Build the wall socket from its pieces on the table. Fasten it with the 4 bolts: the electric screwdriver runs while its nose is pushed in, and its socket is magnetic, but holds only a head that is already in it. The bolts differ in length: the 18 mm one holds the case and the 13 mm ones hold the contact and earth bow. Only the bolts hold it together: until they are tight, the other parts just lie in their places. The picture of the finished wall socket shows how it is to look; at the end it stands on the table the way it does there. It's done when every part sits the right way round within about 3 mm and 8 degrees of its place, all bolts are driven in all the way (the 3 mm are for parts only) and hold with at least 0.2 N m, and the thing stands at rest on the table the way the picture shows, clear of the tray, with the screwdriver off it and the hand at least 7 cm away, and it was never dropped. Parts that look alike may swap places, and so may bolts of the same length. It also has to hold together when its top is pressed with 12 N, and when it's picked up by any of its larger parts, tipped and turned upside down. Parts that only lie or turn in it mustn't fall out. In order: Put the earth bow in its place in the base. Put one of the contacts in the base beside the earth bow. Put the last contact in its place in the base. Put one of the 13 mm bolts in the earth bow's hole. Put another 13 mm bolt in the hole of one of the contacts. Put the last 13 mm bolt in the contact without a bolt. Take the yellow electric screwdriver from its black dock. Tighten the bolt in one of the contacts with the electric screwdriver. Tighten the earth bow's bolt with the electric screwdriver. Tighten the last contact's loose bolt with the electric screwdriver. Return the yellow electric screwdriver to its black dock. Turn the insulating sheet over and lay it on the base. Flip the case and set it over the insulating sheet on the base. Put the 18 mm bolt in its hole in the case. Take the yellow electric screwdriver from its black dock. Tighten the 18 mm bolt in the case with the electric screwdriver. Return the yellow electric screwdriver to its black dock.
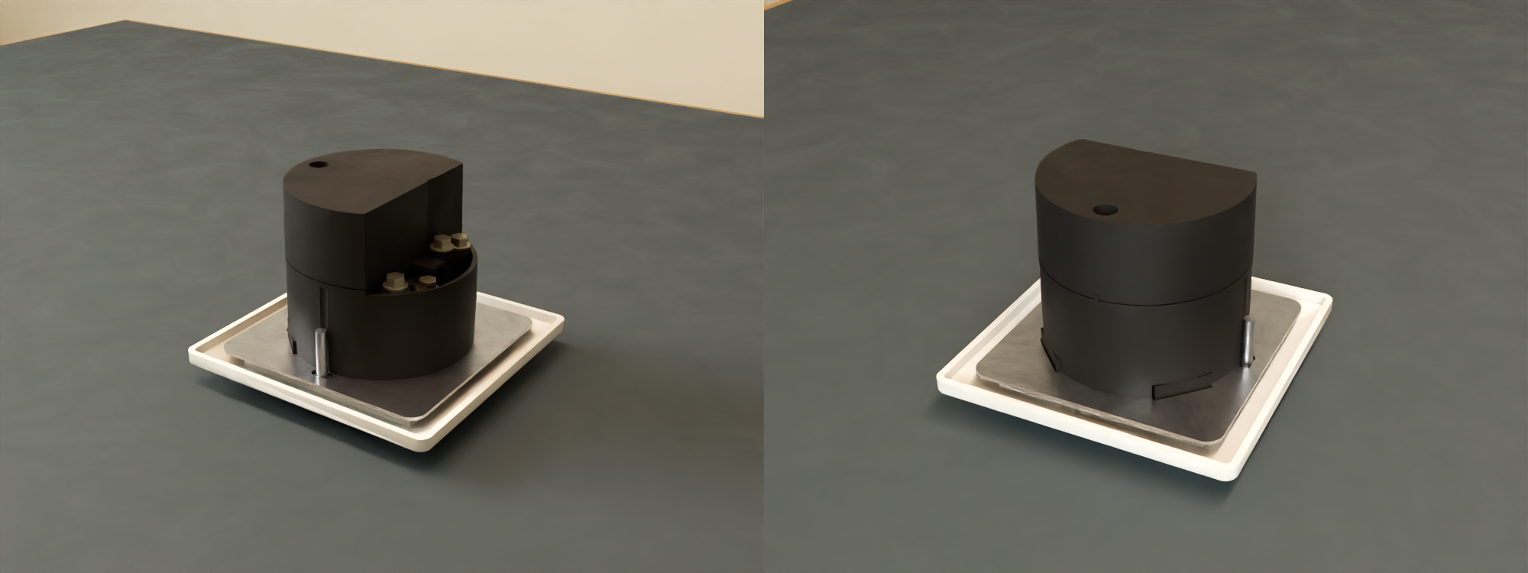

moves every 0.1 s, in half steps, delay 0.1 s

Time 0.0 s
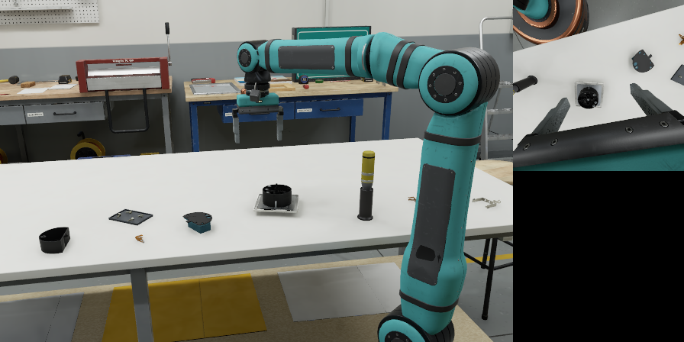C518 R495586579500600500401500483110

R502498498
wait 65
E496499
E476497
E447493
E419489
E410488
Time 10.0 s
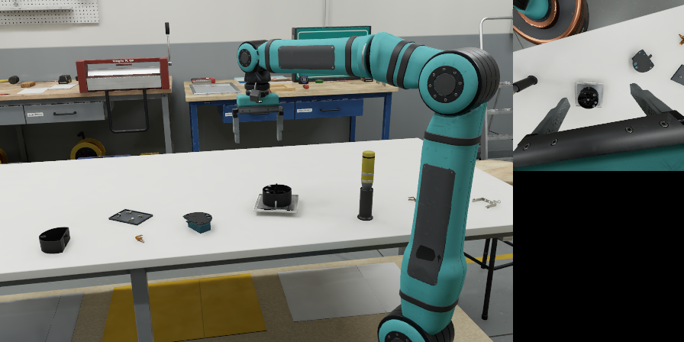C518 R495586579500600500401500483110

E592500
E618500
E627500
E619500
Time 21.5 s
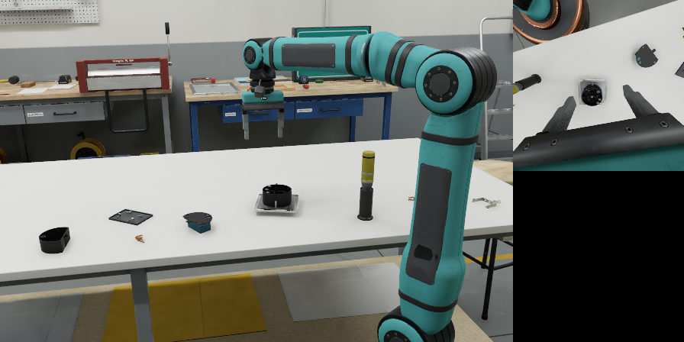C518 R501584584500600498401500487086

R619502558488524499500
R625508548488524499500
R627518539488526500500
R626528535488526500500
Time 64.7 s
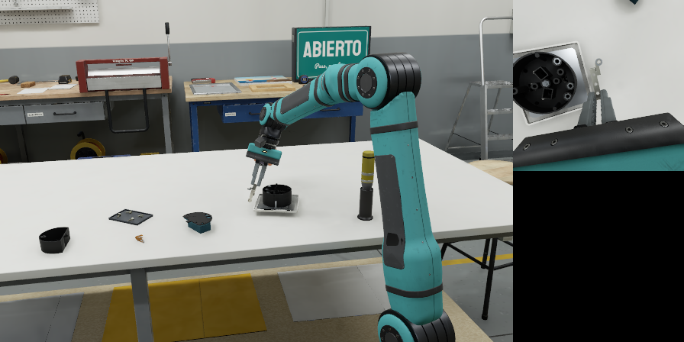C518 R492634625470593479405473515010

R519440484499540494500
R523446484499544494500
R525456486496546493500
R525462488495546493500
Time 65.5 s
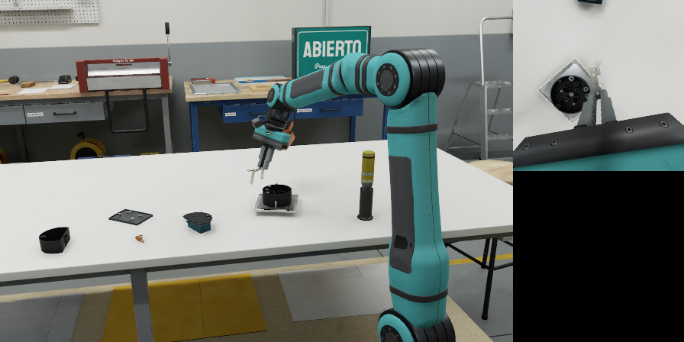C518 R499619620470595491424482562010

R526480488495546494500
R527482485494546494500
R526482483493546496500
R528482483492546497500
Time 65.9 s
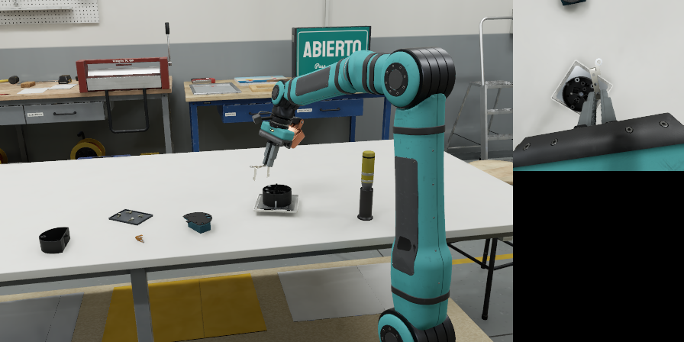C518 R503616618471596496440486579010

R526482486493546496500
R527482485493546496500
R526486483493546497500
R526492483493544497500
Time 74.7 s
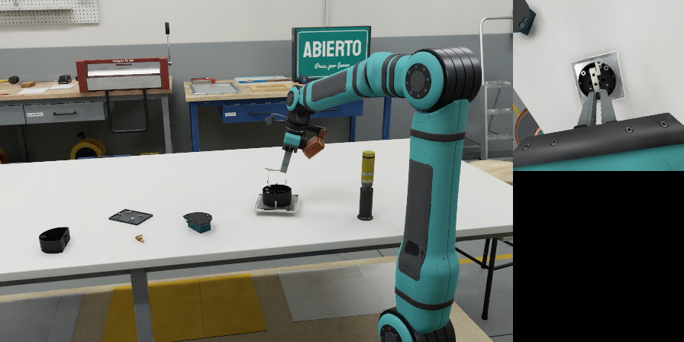C518 R515619611475597504512499599010

R501514496
R504514498
R504512498
R504512498
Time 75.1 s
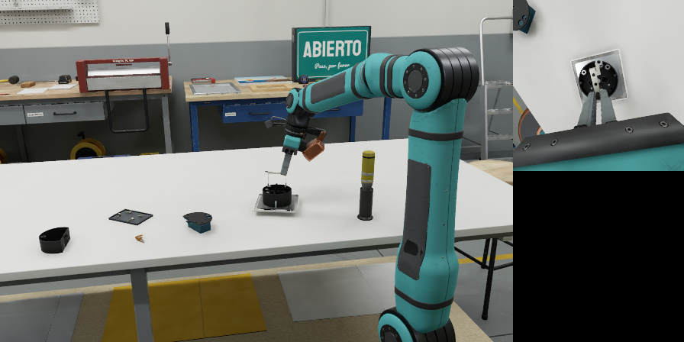C518 R515622611475597502512502599010

R502512498
R500512498
R500512498
R502512498
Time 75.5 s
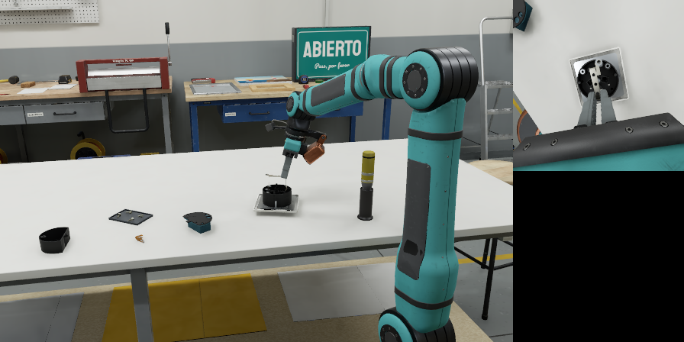C518 R515625611475597502512502599010

R502512500
R500512500
R500510498
R500508496
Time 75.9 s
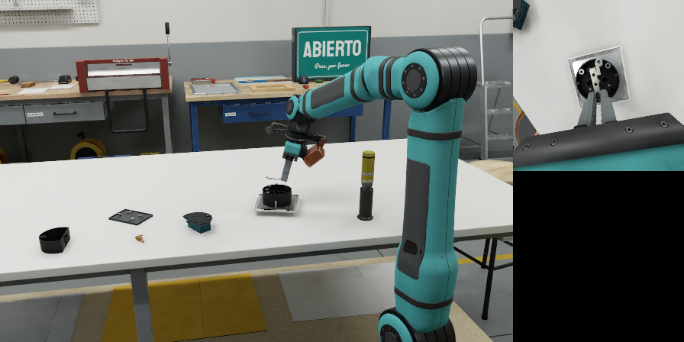C518 R515627611475597502512502599010

R501506496
R504504498
R504504498
R502504498
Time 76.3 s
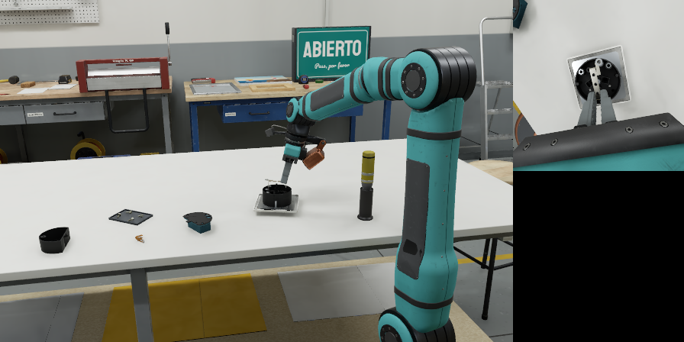C518 R515629610475597502512501599010

R502506498
R502498498
hold
hold
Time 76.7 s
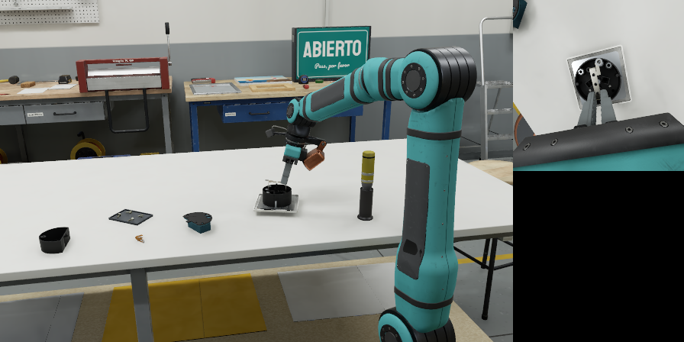C518 R515629610475597502512501599010

hold
hold
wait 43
R502498500498500498500
hold
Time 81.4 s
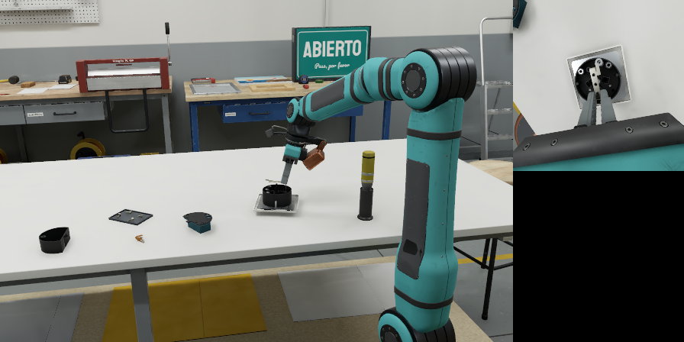C518 R515629610475597502512501599010

R500500500
hold
hold
R500500500
hold
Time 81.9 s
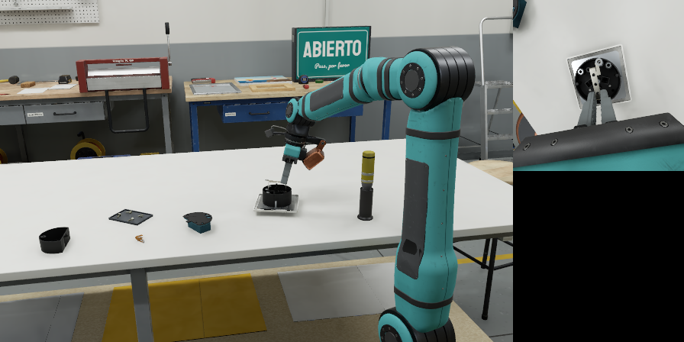C518 R515629610476597501512502599010

hold
hold
R502500498
hold
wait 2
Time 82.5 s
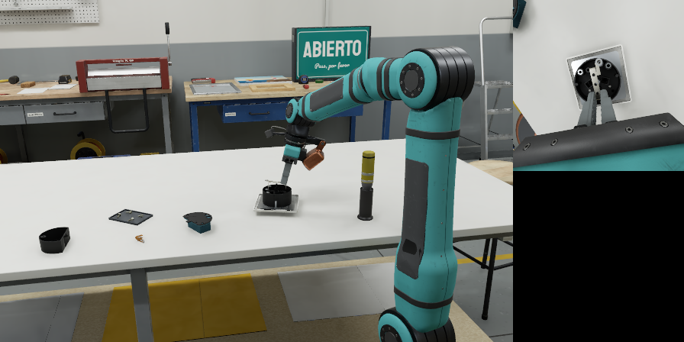C518 R515629610476597501512502599010

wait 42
R502500498
hold
hold
R504500498
R501502496
hold
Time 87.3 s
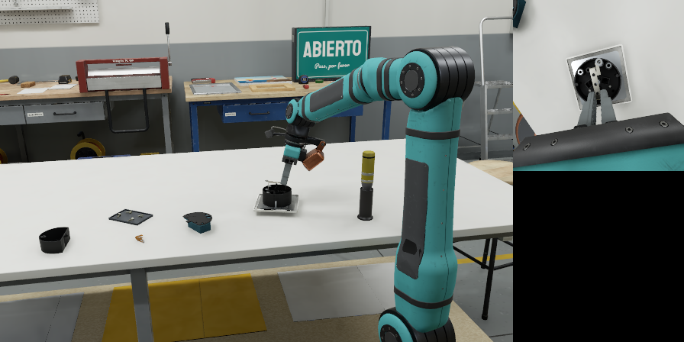C518 R515630610476597501512502599010

hold
R502500498498500498500
hold
hold
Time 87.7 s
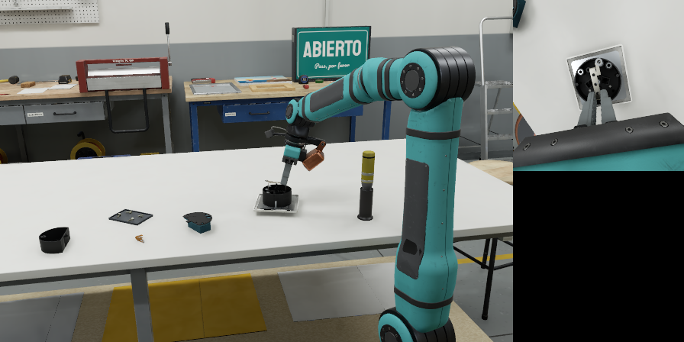C518 R515630610476597501512502599010

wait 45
R502500500
R502500500500500498500
hold
hold
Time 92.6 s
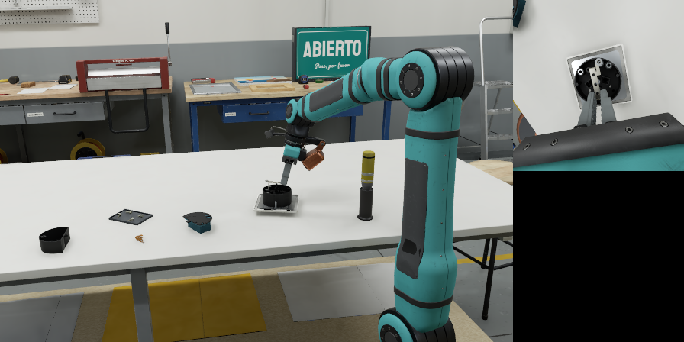C518 R515630610476597500512503599010

R502498500
hold
R502500500
hold
hold
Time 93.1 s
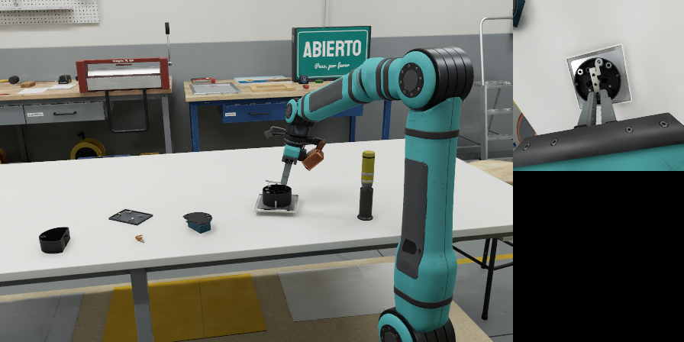C518 R515630610477597500512503599010

hold
hold
R502500498
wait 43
R502500498501500496500
hold
hold
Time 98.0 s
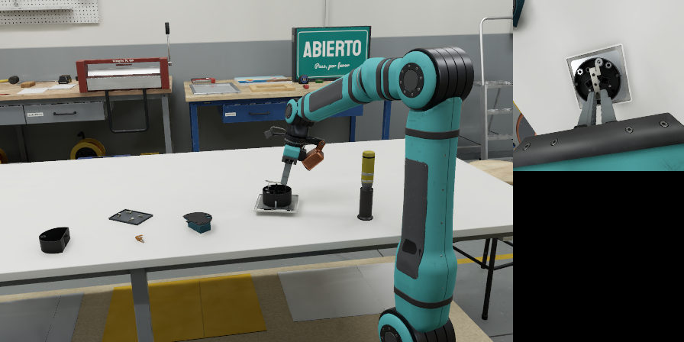C518 R515630610478597501512502599010

R502498500
R502500500
hold
hold
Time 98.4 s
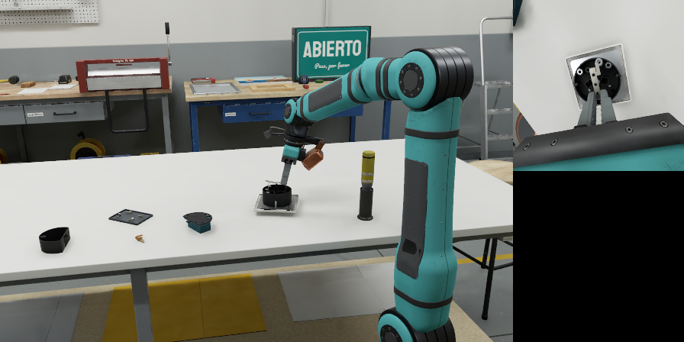C518 R515630610478598501512502599010

hold
hold
hold
R502500498
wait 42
R502500498502500498500
R502500498503500496500
hold
hold
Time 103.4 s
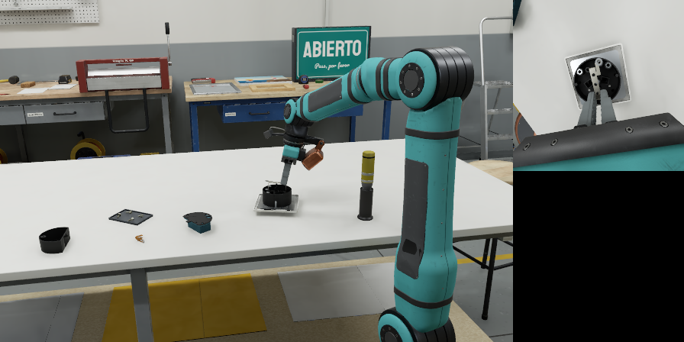C518 R515630610479598501512501599010

R502500500
hold
R504500499
hold
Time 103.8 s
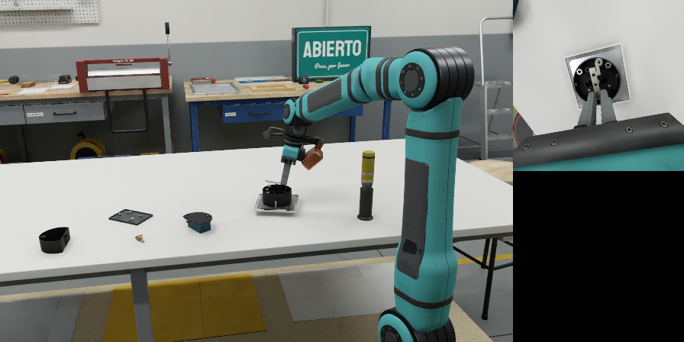C518 R515630611480598502513501599010

hold
R502500498
hold
hold
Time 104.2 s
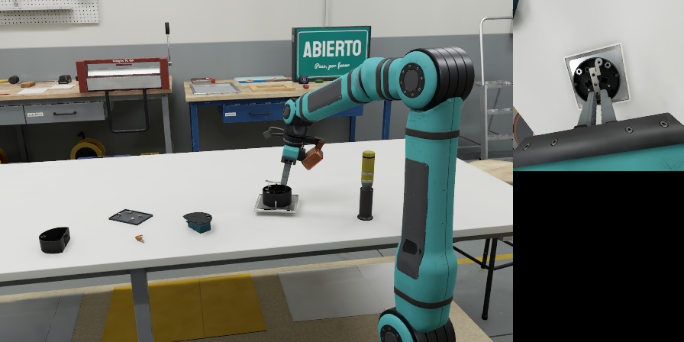C518 R515630611480598502513500599009

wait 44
R502496498502500498500
R502494498504500498500
R502492498
R502490498504500499500
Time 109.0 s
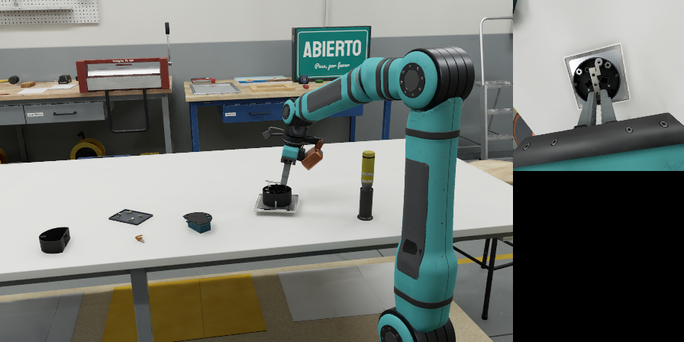C518 R515630611480598503513499599009

hold
hold
R500496498
hold
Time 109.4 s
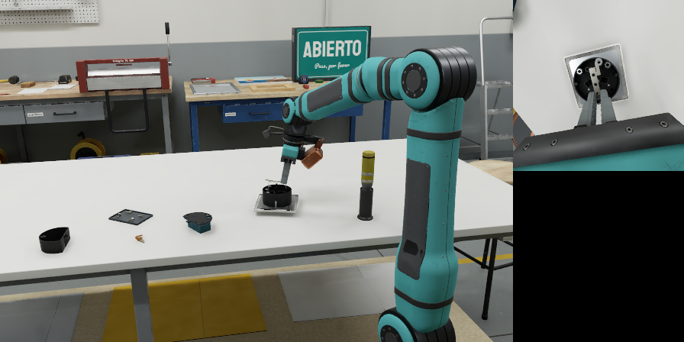C518 R515629610481598505513498599009

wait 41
R502498498502500500500
R504500498
R504504498
R502504500
R502506500
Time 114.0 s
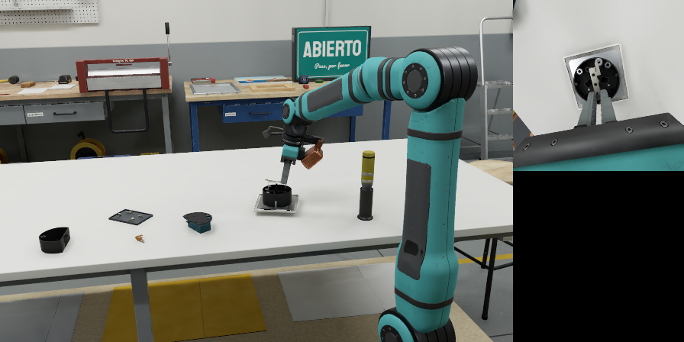C518 R515629610481598506513497599009

R502506500500500498500
R502498498500500500500
R502494498
hold
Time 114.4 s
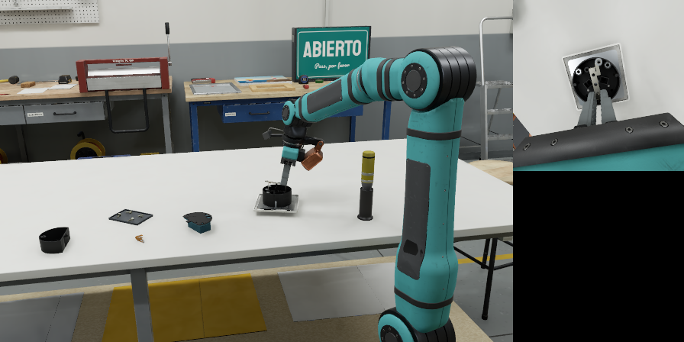C518 R515630610481598505513497599009

hold
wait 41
R502498500500500498500
hold
R502498500499500496500
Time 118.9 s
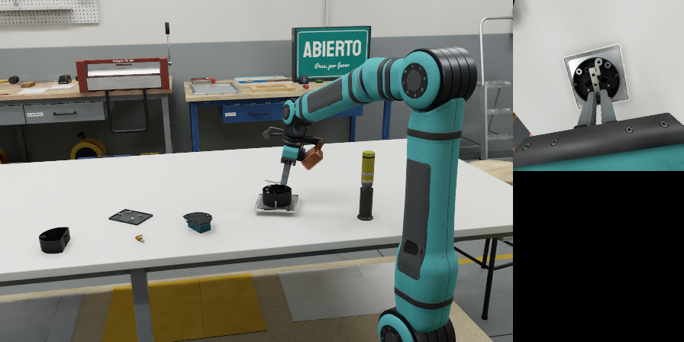C518 R515629610481598505513497599009

R500500500
hold
hold
R502498500
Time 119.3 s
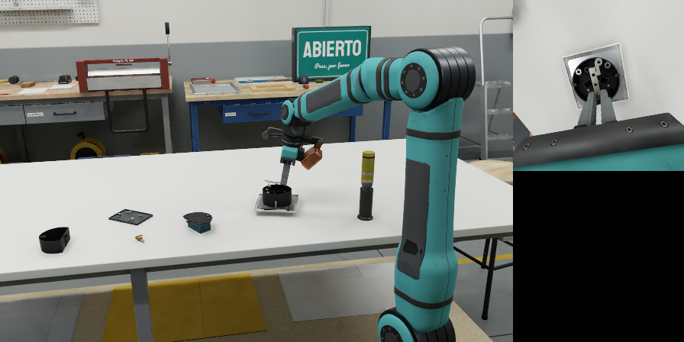C518 R515630611482598505513497599009

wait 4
R502500498
hold
hold
hold
